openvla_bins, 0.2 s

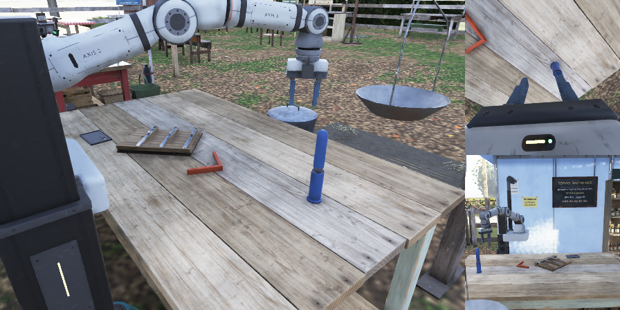R 211 -160 969, -1 90 44, 99 6 -11, 56. Base. Camera 578, 0 -90 -44

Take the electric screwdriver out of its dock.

128 128 128 128 128 128 129 100 128 128
